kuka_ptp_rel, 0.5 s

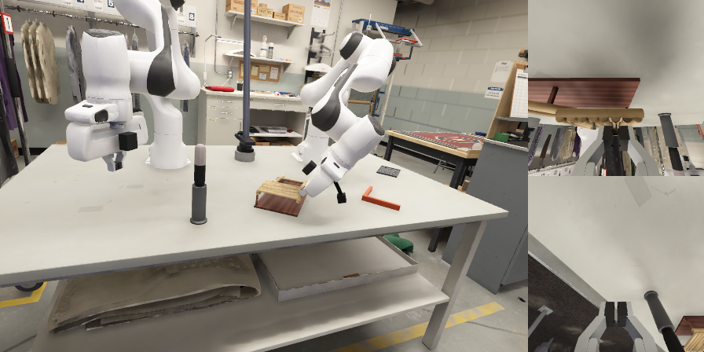R joints -30 12 14 129 -4 39 -66, 577 -506 171, 0 1 -100, -80 60 1, 3. L joints -6 46 36 104 12 47 -114, 579 14 79, -36 -45 -81, 79 -62 0, 6. Camera 1292 -425 406, -87 36 -33, 35 93 10

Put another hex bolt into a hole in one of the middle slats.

R: GRIP(6.4)
L: PTP_REL {A1 0.23, A2 0.48, A3 -0.13, A4 -0.15, A5 -0.12, A6 -0.34, A7 -0.02}
L: GRIP(5.2)
